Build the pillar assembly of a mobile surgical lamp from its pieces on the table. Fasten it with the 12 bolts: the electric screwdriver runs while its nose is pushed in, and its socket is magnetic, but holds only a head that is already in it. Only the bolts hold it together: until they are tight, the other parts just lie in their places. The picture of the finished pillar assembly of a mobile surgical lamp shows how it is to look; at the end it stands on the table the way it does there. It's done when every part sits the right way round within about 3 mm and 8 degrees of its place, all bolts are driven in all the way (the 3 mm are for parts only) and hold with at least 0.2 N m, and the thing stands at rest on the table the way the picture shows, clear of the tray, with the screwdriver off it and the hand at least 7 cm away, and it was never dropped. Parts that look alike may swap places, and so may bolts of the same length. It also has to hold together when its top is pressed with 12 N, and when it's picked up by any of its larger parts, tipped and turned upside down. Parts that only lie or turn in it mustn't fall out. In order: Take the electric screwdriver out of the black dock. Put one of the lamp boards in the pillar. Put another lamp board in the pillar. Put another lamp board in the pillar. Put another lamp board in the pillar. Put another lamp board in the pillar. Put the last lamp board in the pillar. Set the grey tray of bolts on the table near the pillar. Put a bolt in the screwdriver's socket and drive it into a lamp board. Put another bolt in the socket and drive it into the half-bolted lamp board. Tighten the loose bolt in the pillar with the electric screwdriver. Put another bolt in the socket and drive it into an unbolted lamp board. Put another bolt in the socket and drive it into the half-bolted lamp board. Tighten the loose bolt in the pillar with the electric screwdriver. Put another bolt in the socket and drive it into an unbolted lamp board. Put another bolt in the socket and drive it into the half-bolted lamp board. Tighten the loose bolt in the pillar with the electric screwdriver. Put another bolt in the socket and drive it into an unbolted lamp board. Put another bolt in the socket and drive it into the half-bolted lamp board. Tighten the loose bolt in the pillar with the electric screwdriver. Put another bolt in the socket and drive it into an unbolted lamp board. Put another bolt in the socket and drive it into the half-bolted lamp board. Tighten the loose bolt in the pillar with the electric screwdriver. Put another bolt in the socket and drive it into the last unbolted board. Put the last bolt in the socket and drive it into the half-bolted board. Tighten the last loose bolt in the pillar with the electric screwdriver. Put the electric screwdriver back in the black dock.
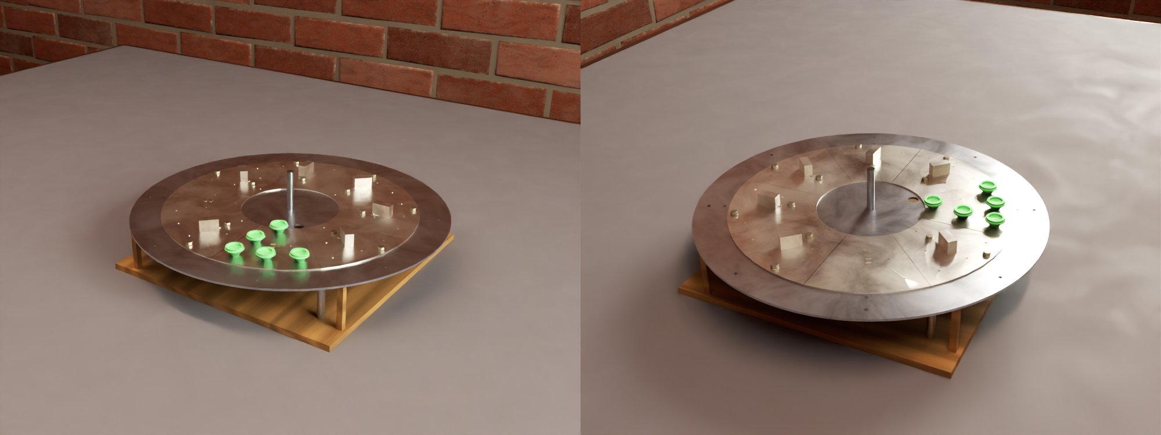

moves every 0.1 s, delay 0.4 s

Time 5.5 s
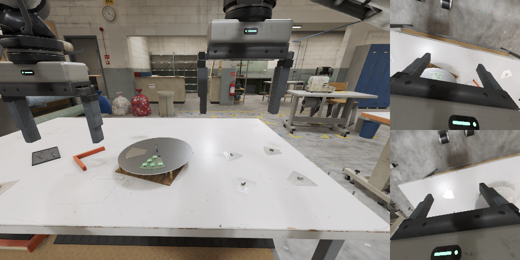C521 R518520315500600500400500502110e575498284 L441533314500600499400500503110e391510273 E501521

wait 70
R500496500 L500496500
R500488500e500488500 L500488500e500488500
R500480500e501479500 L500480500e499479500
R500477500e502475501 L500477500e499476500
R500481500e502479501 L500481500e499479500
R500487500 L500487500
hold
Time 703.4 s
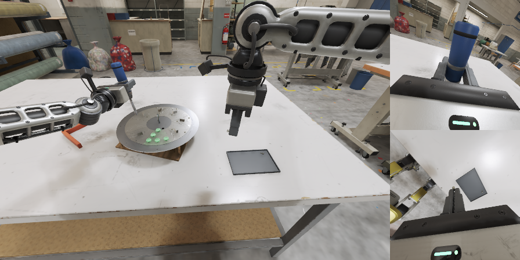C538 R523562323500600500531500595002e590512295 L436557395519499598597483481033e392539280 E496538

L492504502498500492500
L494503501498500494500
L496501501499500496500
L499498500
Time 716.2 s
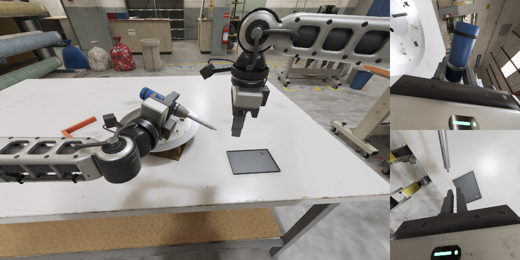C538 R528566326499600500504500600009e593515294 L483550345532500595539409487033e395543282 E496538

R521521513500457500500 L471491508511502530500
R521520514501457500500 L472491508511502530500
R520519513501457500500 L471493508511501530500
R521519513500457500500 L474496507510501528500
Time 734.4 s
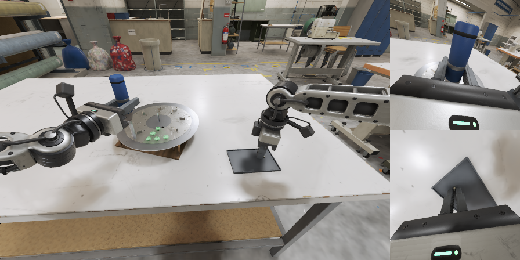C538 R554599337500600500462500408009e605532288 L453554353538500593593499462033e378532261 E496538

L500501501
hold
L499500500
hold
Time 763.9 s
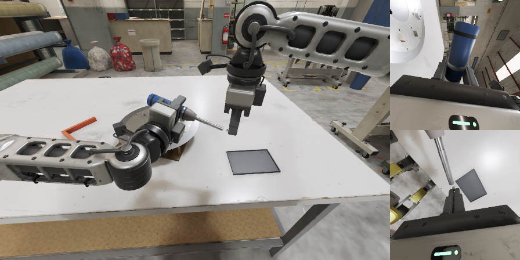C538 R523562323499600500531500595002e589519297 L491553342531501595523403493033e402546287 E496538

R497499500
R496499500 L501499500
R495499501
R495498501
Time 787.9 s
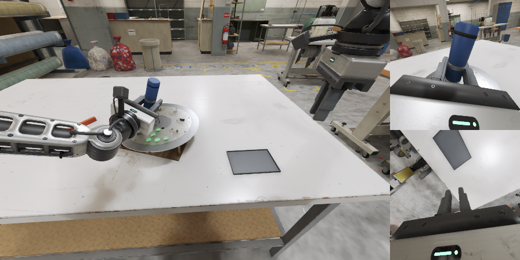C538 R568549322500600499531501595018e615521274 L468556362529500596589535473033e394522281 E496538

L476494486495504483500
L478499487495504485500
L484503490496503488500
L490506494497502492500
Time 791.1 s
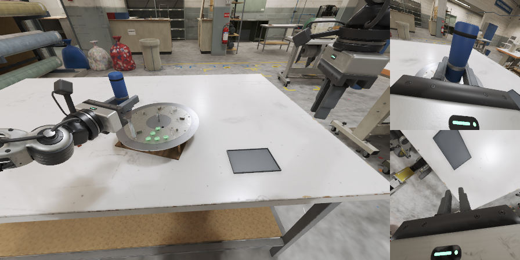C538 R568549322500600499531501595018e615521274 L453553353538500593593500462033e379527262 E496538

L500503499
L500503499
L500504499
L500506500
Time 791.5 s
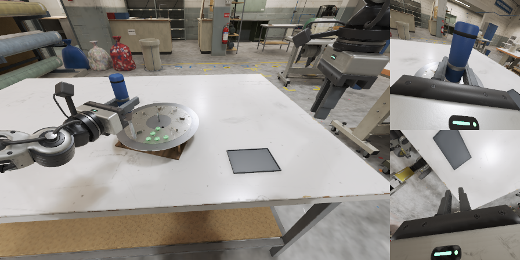C538 R568549322500600499531501595018e615521274 L454554353538500593593500462033e379528262 E496538

L500506500
L500505500
L500504500
hold
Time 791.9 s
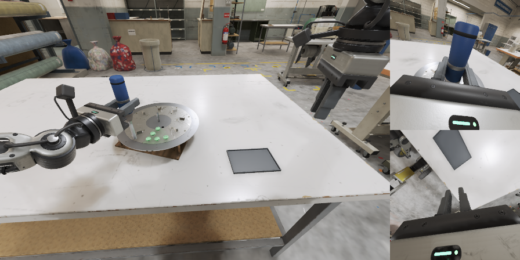C538 R568549322500600499531501595018e615521275 L453555353538499593593500462033e379529262 E496538

hold
L500504500
L500505500
hold
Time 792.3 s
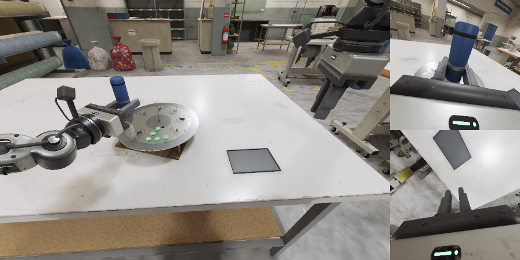C538 R568549322500600499531501595018e615521275 L453555353538499593593500462033e379529262 E496538

hold
hold
L500505501
hold
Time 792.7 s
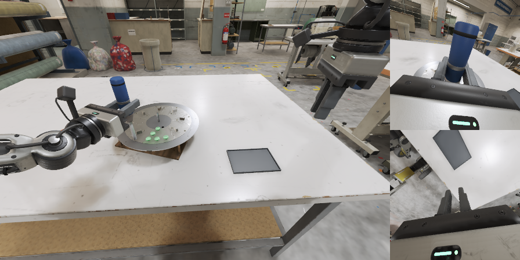C538 R568549322500600499531501595018e615521275 L453555353538499593593500462033e379529263 E496538

hold
L500505500
hold
hold
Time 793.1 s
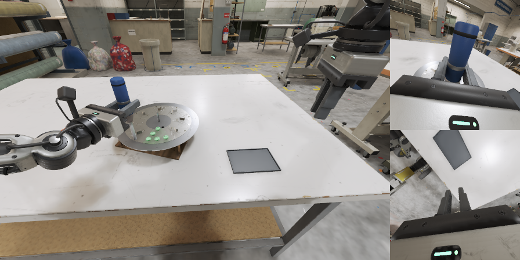C538 R568549322500600499531501595018e615521275 L453556353538500593593500462033e379529263 E496538

hold
hold
hold
hold
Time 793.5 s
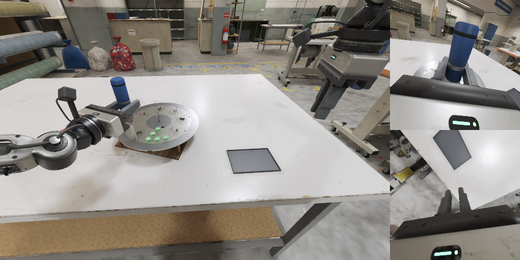C538 R568549322500600499531501595018e615521275 L453556353538500593593500462033e379529263 E496538

L500505500499501500500
hold
hold
hold
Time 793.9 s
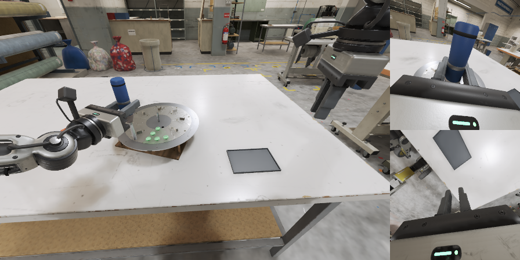C538 R568549322500600499531501595018e615521275 L453556353537500593593500463033e379529263 E496538

hold
L500504500
L500503500
L500501500
L500501500
L500501500
hold
L500501500
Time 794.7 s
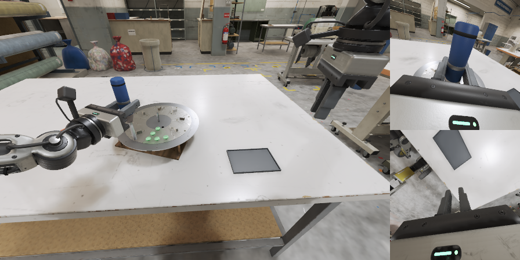C538 R568549322500600499531501595018e615521275 L453555353538500593593500462033e379529262 E496538

hold
hold
hold
hold
hold
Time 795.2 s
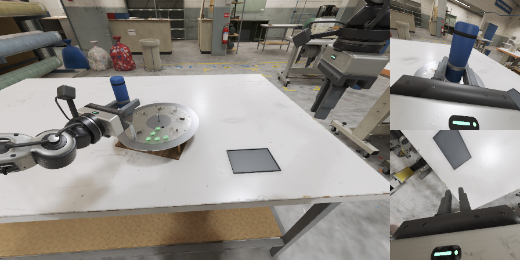C538 R568549322500600499531501595018e615521275 L453555353538500593593500462033e379529262 E496538

hold
hold
hold
hold
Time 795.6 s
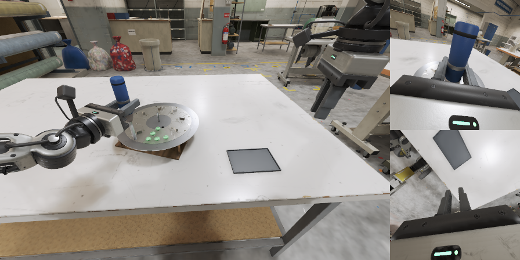C538 R568549322500600499531501595018e615521275 L453555353538500593593500462033e379529262 E496538

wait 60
L498502501499500498500
L496502502498500497500
L495502502497500495500
L493502503497500494500
L492503503497500492500
L491503503496500491500
L491503504496500491500
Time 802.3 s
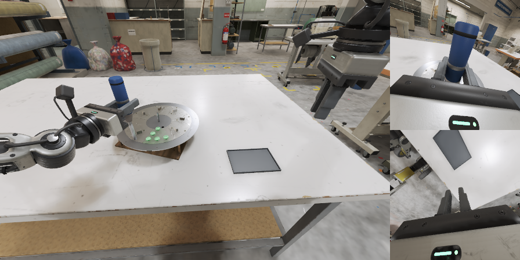C538 R568549322500600499531501595018e615521275 L452555354538500593593495462033e378530262 E496538

L491503504496500491500
L492503504496500492500
L492503504496500492500
L492504504496500491500
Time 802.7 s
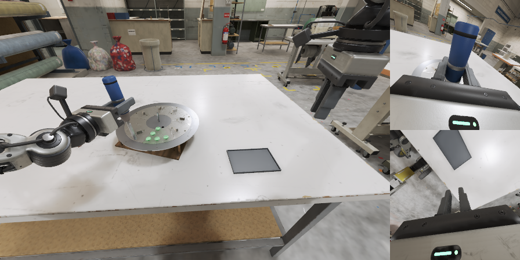C538 R568549322500600499531501595018e615521275 L448556355538500593591482463033e377532259 E496538

L492504503497500492500
L494502502498500494500
L496501502498500495500
L498498501
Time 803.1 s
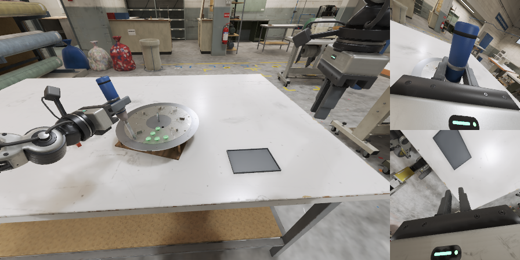C538 R568549322500600499531501595018e615521275 L445557357538501593588469464033e376533257 E496538

L500493500e500494500
L501485500500500499500
L501476500
L498472501500499500500
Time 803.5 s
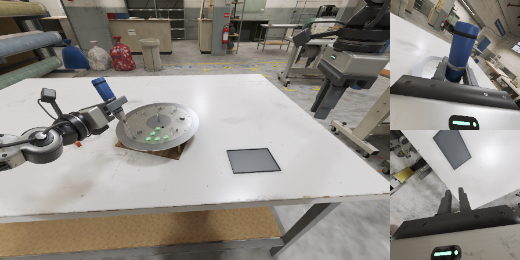C538 R568549322500600499531501595018e615521274 L443557358538501593586463465033e375534256 E496538

L495469502
L487473504500497502500
L476480506500494503500
L464487509501490504500
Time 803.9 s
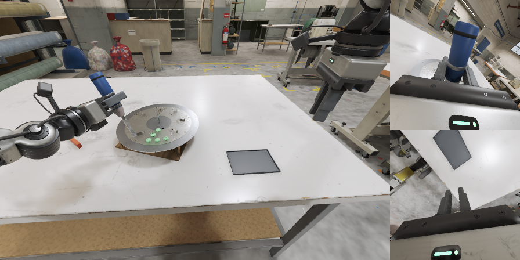C538 R568550322500600499531501595018e616521274 L443550358537501593586462466033e375531255 E496538

L455494511500488505500
L450498513500487506500e498494491
L448499514500487506500
L449499514500487506500
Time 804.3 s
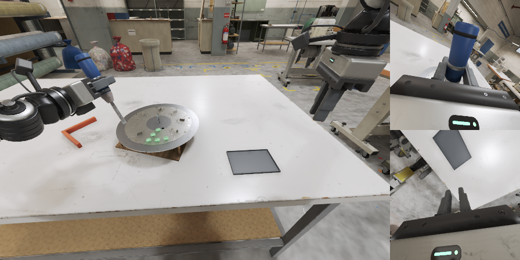C538 R568550322500600499531501595018e615521274 L433542360530502596590465473033e374527252 E496538

L449500514499486507500
L448499514500486507500
L449498513500487506500
L449499513500487506500
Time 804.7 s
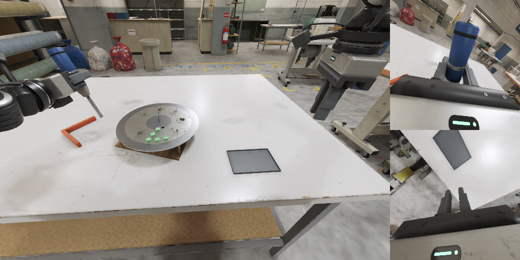C538 R568549322500600499531501595018e615521274 L412541366511504599596474490033e373525249 E496538

L450499512500486506500
L449499513500486506500
L449499513499486506500
L448498513499487506500
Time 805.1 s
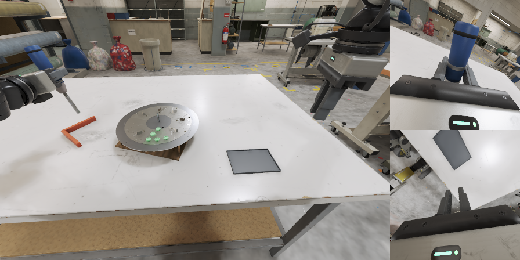C538 R568549322500600499531501595018e615521274 L390541372491504600598483510033e374524250 E496538

L450498511500487506500
L455498510500488506500
L463498509500490505500e507506516
L474498506500493503500
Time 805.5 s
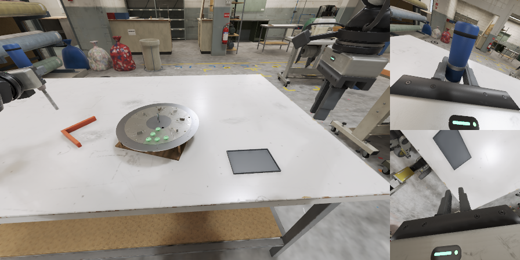C538 R568549322500600499531501595018e615521274 L368540378471503596595492529033e376524255 E496538

L484500503500496502500
L493499501500498501500
hold
hold
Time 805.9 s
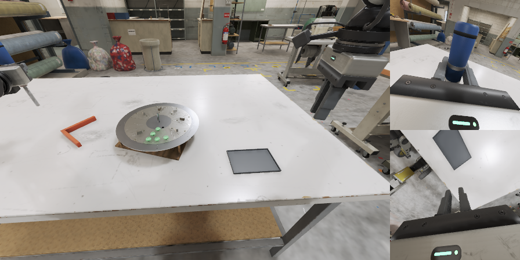C538 R568549322500600499531501595018e615521274 L351539382457501590590499543033e379525261 E496538

hold
hold
hold
hold
hold
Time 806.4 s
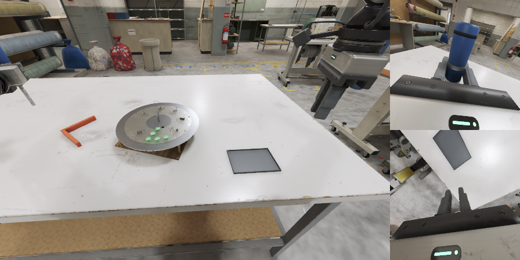C538 R568549322500600499531501595018e615521274 L349539382456500590590499544033e379525262 E496538

L500499500
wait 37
R499500500 L499499499 B500500503
R497500502500499500500 L496499496500499500500 B500500509
R493500504500498500500 L489499490500498500500 B500500517
R490500506500497500500 L484499485500497500500 B500500524
R488500507500497500500 L482499482500497500500 B500500531
R488500507500497500500e493494508 L483499482500497500500 B500500537
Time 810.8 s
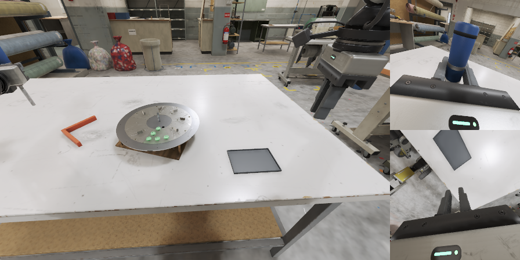C538 R568549322500600499531501595018e615521275 L349539382455501589589499545033e379525262 E496538

R488500507500497500500 L483500482500497500500 B500500544
R489499506501497500500 L483499482500497500500 B500500550
R489500506500497500500 L483499483500497500500 B500500556
R489500505500497500500 L485499484500497500500 B500500562
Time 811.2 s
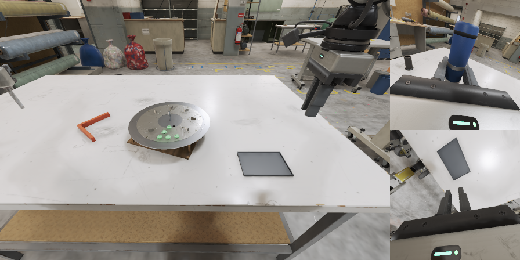C538 R563549325500600499527501596018e612519279 L342540375451501587587499549033e376526256 E496538

R489500505500497500500 L486500485500497500500 B500500567
R490500505501497500500 L488499485 B500500571
R492500504 L489498487501498500500 B500500574
R493500503500498500500 L490498488500498500500 B500500578
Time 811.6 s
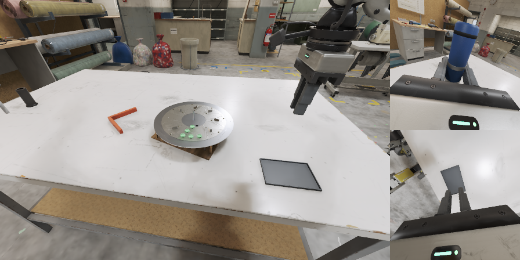C538 R558549328500600499522501597018e609518282 L335540368447501585585499553033e374527250 E496538

R494500503 L492499490500498500500 B500500581
R494500503500499500500 L492499490500498500500 B500500583
R495500502501499500500 L494499493 B500500584
R497500501 L496499494500499500500 B500500586
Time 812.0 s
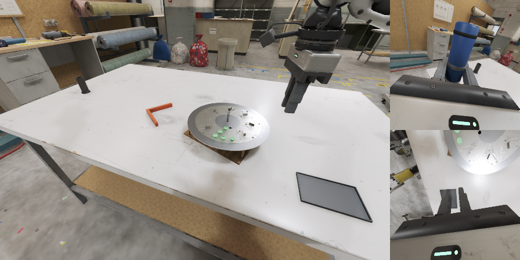C538 R555549330500600499519501598018e606518285 L330540362445501583583499555033e372528246 E496538

R498499501500499500500 L497499495 B500500586
L498499497 B500500586
B500500585
R501500499 L501499501 B500500583
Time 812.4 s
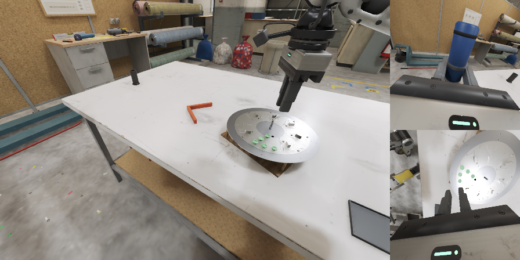C538 R553549331500600500518500598018e604518286 L327540359443501582582499557033e371529243 E496538

R502500499 L503499503 B500500581
R503500498 L505499505 B500500579
R504500498500501500500 L506499506500501500500 B500500575
R506500497500502500500 L506499508 B500500571
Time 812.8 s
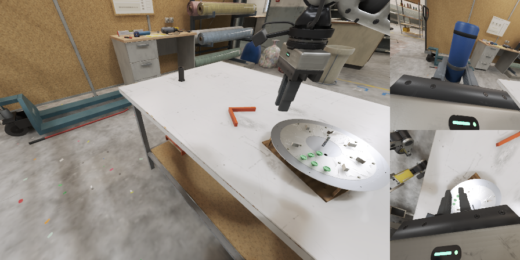C538 R552549331500600499517501599018e604517287 L327540358443501582582499557033e371529243 E496538

R507500497 L508499510500502501500 B500500567
R508500496501502501500 L510499511 B500500563
R508500496501502500500 L511499512500502500500 B500500557
R510500495500503500500 L512498513500502500500 B500500551
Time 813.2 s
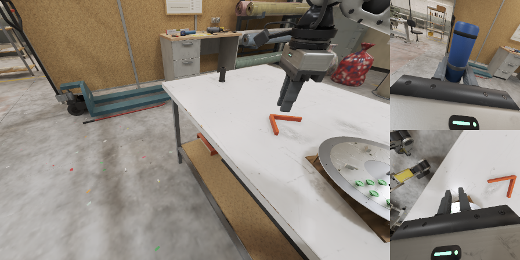C538 R554549330500600499518501598018e605518286 L329540361444501583583499556033e372529245 E496538

R510500495500503500500 L514499515500503500500 B500500545
R511500495500503500500 L515499516500503500500 B500500538
R511500494500503500500 L516499516500503500500 B500500532
R512500493500503500500 L517499517500503500500 B500500525
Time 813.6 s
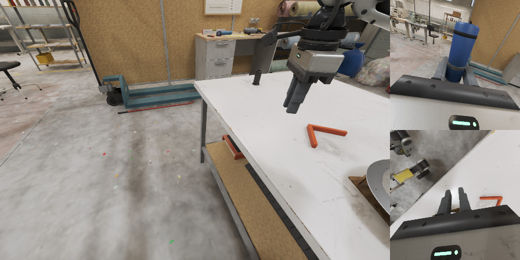C538 R557549328500600500521500598018e608519283 L333540366447500585585500553033e373528249 E496538

R512500493500503500500 L517499517500503500500 B500500518
R513500493500503500500 L518499518500503500500 B500500510
R513500492500503500500 L518499518500503500500 B501500504
R512500493500503500500 L518499516500503500500 B506500500
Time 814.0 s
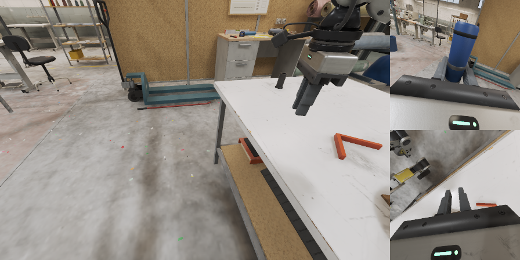C538 R562549326500600500526500597018e611520280 L340540373450500587587500550033e375527255 E496538

R509500495 L514499512500502500500 B515500500
R505500498500501500500 L507500508500501500500 B525500500
Le502496503 B534500500
R501500500 L501500501 B542500500
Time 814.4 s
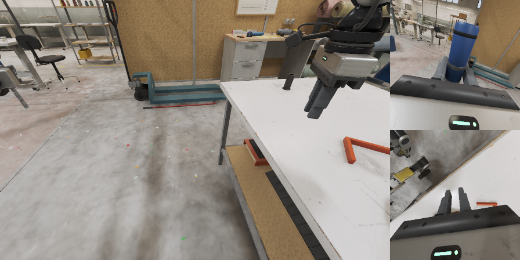C538 R567549323500600500530500595018e614521276 L347540380454500589589500546033e378527261 E496538

R501501500 B550500501
B556500501
R499501501 B562500500
R500500500 B566500500
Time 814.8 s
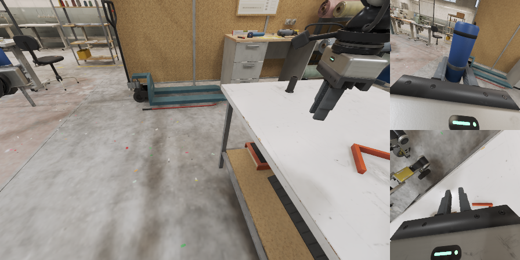C538 R568550322500600500531500595018e616521275 L349541382455500589589500545033e379526263 E496538

L501499501 B569500501
R500500500 L500499500 B570500501
L500499500 B570500500
B569500500
